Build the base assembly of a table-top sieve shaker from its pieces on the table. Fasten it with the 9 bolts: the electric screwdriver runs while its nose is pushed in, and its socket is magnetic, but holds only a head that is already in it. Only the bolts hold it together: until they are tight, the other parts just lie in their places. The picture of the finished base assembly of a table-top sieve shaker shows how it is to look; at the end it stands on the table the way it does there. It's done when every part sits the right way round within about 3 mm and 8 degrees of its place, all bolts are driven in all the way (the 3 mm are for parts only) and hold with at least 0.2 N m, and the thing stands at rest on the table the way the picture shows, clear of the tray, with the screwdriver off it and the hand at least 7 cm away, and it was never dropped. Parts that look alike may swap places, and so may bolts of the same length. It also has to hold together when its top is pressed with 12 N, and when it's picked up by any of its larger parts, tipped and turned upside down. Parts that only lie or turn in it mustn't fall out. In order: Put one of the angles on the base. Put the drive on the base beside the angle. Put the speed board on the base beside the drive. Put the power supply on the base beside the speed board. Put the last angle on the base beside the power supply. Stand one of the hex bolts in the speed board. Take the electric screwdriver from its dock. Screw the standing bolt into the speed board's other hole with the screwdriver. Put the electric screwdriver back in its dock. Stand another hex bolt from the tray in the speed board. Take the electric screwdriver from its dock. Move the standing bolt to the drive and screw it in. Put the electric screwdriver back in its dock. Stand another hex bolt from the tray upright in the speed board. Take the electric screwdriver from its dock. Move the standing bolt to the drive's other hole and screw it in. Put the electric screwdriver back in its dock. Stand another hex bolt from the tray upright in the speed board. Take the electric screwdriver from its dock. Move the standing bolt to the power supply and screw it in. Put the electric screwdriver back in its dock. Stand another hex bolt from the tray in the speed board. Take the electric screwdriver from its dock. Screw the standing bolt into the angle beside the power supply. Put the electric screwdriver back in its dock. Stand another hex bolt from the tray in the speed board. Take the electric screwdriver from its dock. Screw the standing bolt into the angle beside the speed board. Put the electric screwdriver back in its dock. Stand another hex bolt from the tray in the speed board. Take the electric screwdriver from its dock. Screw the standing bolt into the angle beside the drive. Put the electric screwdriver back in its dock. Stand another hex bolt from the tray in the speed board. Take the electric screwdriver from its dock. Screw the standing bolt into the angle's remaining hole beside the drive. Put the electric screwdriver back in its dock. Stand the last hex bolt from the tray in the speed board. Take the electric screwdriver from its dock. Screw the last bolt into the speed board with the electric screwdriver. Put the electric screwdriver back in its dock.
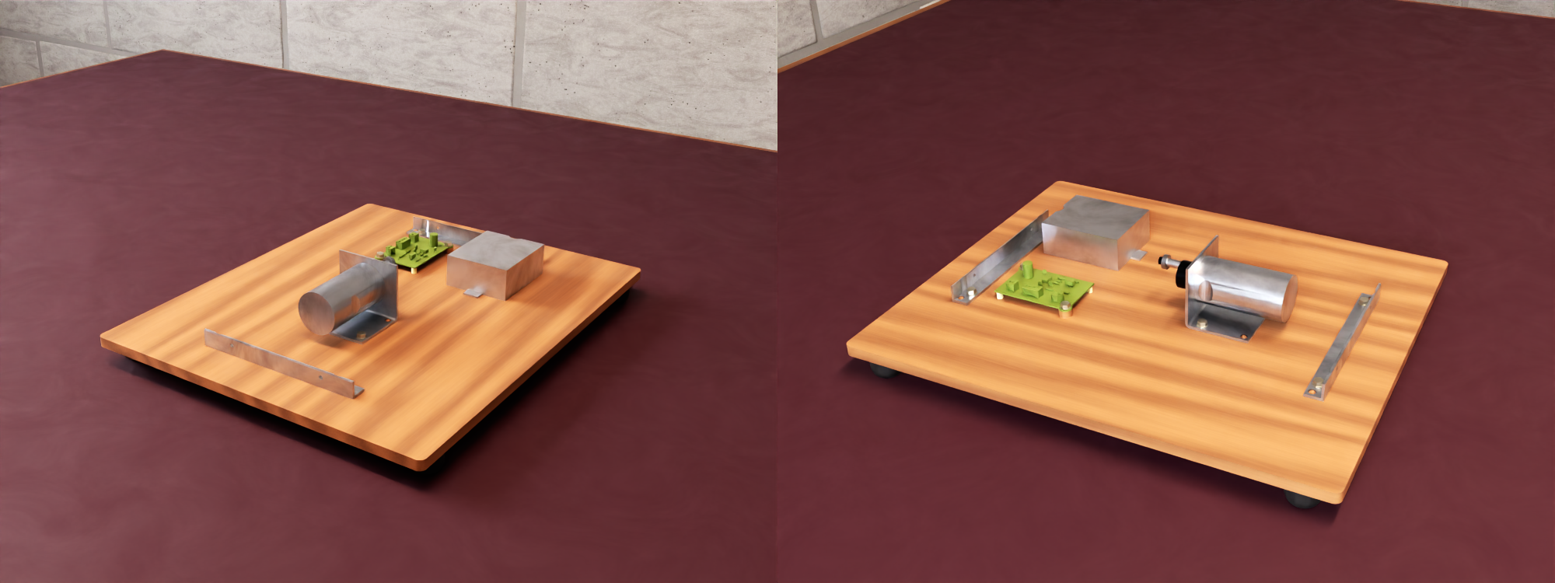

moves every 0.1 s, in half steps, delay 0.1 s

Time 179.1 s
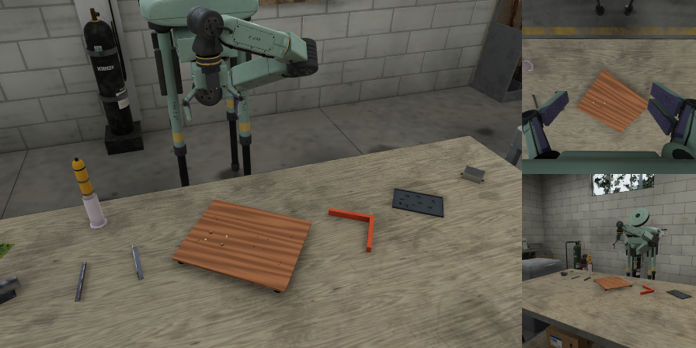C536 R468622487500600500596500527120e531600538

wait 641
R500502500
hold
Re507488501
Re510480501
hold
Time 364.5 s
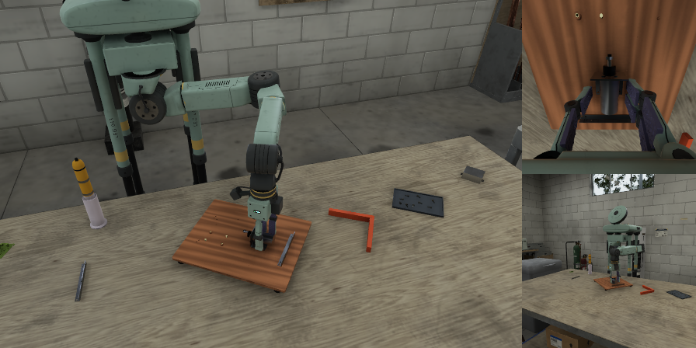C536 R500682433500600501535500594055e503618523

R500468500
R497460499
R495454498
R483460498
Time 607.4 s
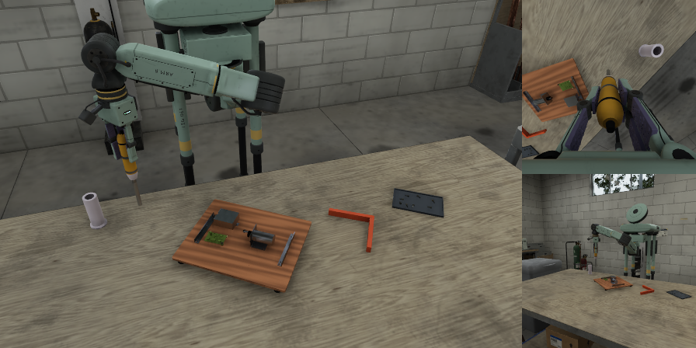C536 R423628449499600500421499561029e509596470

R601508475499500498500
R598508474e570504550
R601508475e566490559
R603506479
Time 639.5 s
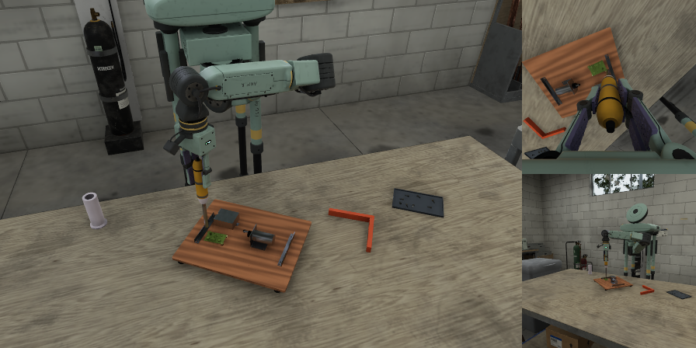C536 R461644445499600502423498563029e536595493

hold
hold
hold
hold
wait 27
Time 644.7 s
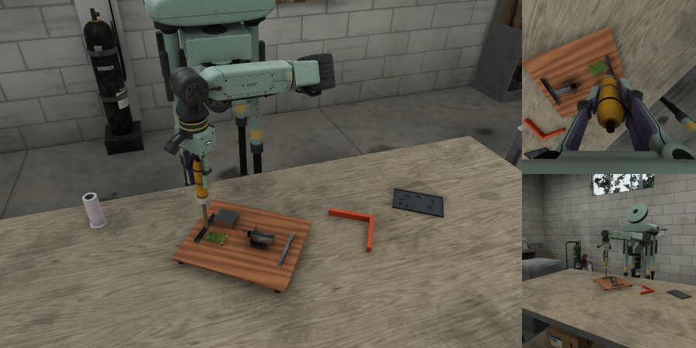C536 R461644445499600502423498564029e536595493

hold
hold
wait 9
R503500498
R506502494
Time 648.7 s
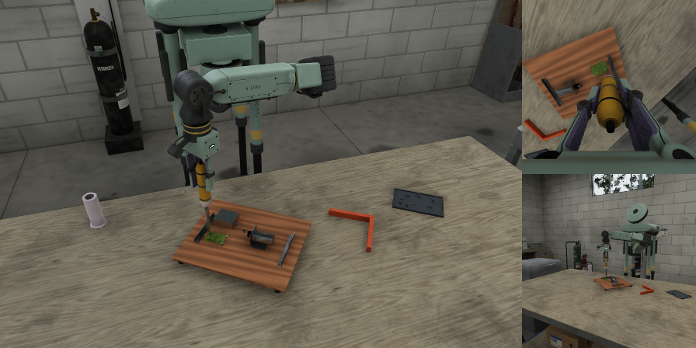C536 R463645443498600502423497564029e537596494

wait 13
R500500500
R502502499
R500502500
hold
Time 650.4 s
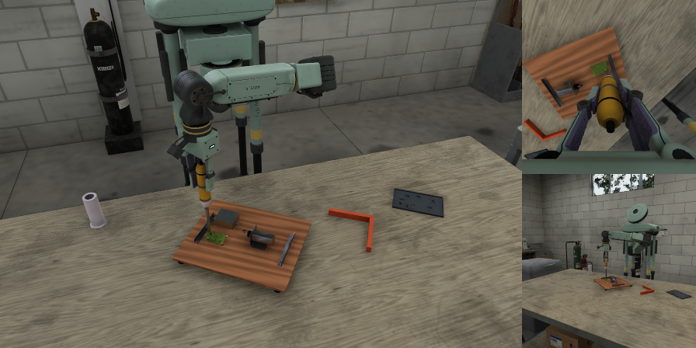C536 R463645443498600502423497564029e537597494

R500500500
hold
R503502501
R504502502
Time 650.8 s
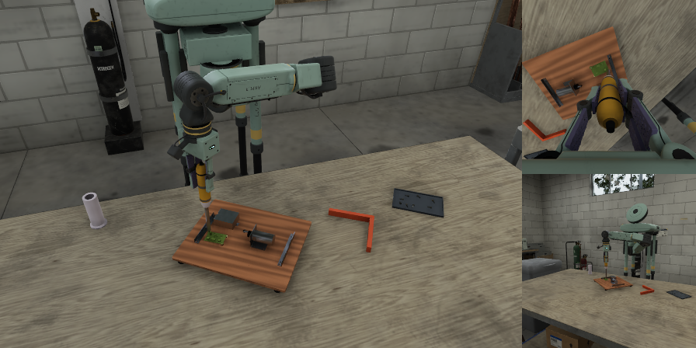C536 R463645443498600502423497564029e537597494

R505500504
hold
R501500502
hold
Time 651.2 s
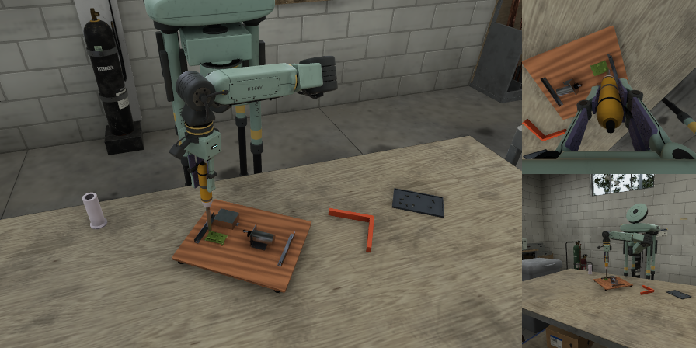C536 R464646444498600502423497563029e538597494

R500498500
hold
hold
hold
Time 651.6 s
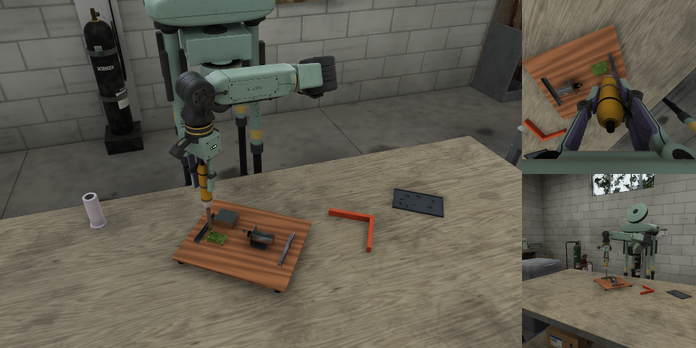C536 R464646444498600502423497564029e538597494

hold
hold
hold
hold
hold
hold
hold
hold
hold
hold
hold
hold
hold
hold
hold
hold
hold
R501500502
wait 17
R503498501499500503500
hold
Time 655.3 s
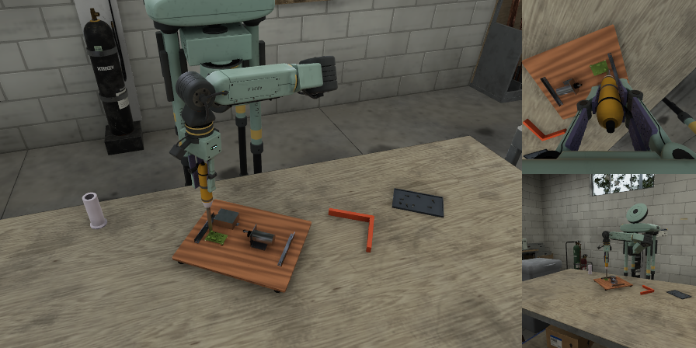C536 R465646444497600502423497564029e538597495

hold
hold
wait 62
R500500500
R500502500
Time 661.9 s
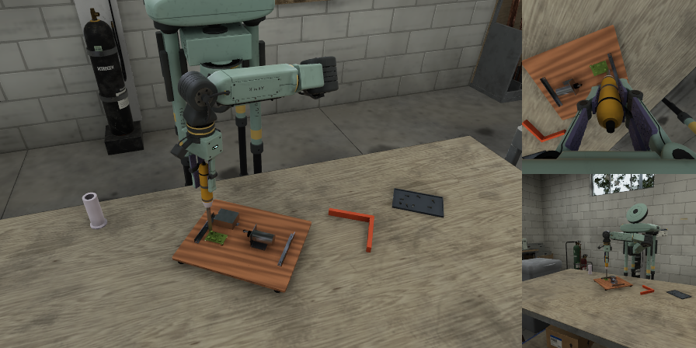C536 R465646444497600502423496564029e539598495

hold
R499500498
hold
hold
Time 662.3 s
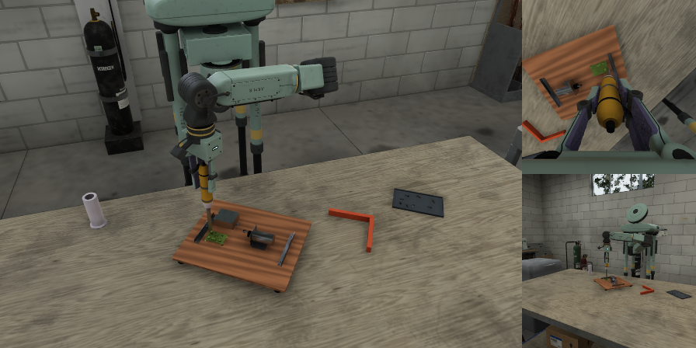C536 R465646444497600503423496564029e539598495

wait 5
R500498500
R500494500
R500488500
R500484500
R502478496
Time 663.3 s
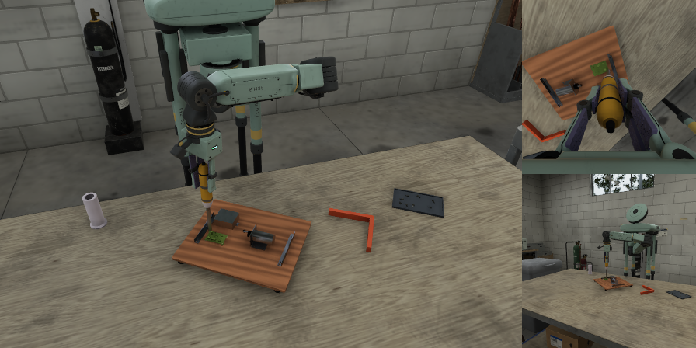C536 R465644444497600502423496564029e538597495

R505468493
R510462485499500498500
R516464475
R520476463
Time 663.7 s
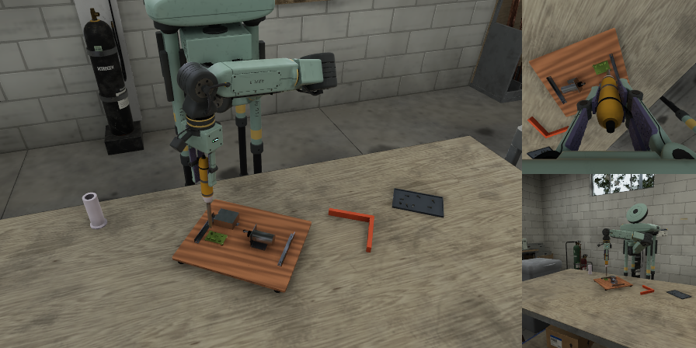C536 R466638441498600502423497564029e537594495

R525496456499500498500
R525514458
R518528467499500498500
R511530480
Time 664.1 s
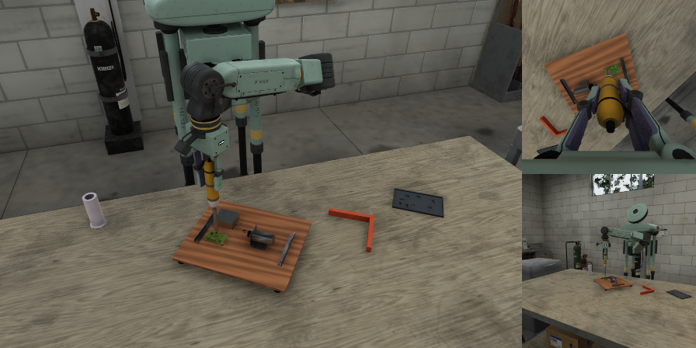C536 R471639432499600502423498564029e536596492

R506522490
R502512499
hold
R500500500
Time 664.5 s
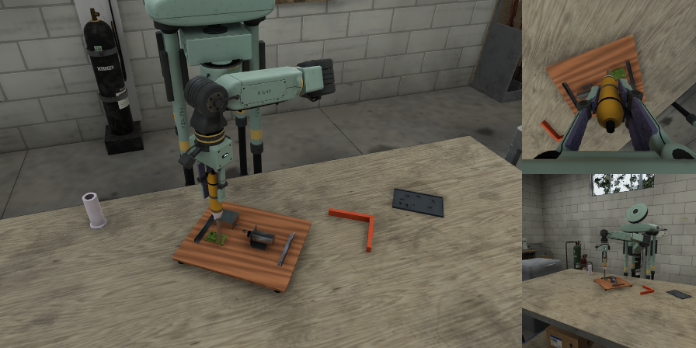C536 R472643431499600502423498564029e536598492

hold
hold
hold
hold
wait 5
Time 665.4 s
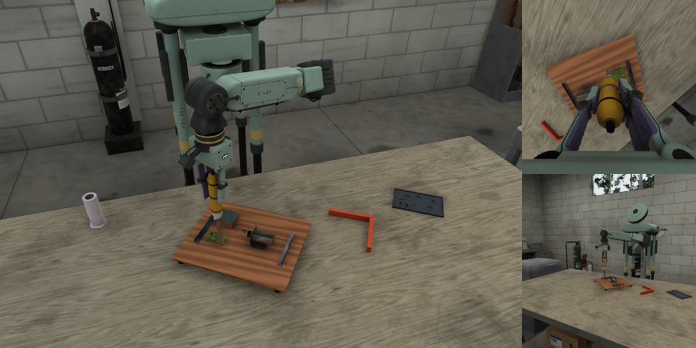C536 R472643430499600502423498564029e536598492

hold
hold
hold
hold
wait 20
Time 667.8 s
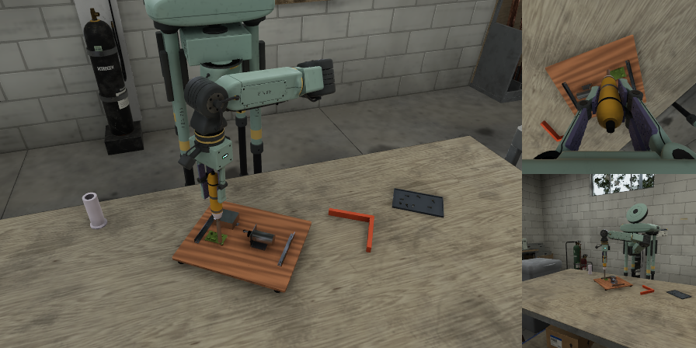C536 R472643430499600502423498564029e536598492

hold
hold
hold
hold
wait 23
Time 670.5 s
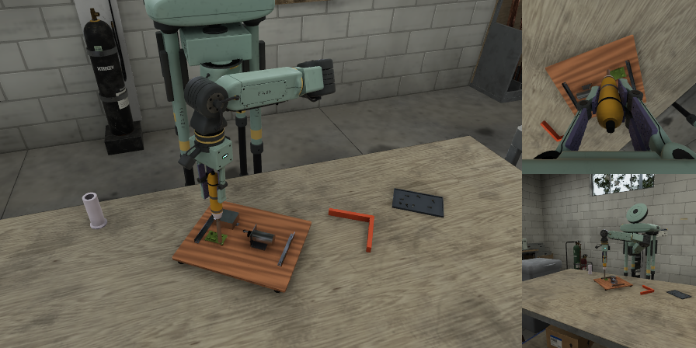C536 R472643430499600502423498564029e536598492

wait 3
R501498502
R504500507
R504504511
R501504511
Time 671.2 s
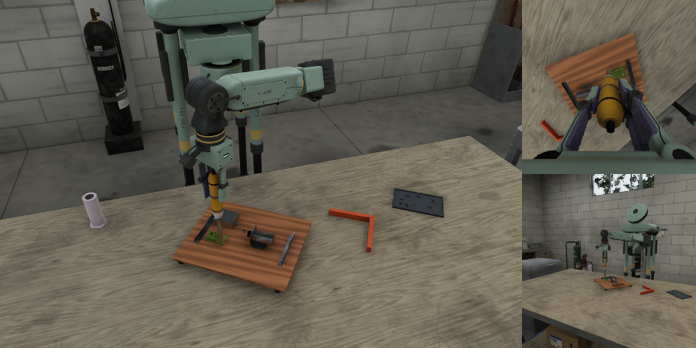C536 R473644432499600501423498564029e537598493

R499504507
R500502504
hold
hold
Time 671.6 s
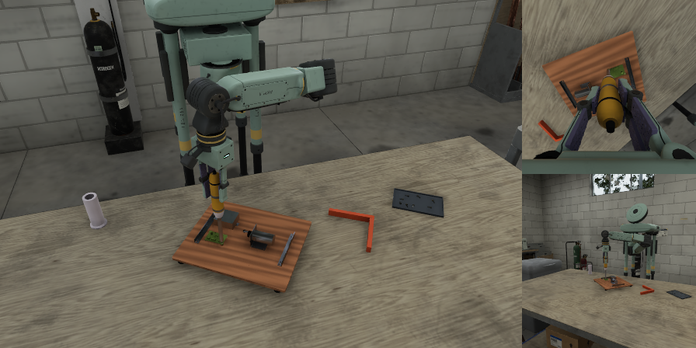C536 R473645433499600502423498564029e538598493

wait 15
R501500502
R499504503
hold
R500504500
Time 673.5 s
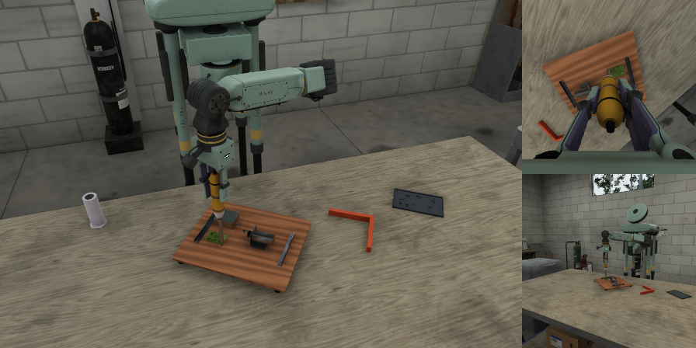C536 R473645433499600501423499564029e538598494

hold
R502506499
hold
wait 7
R501502497
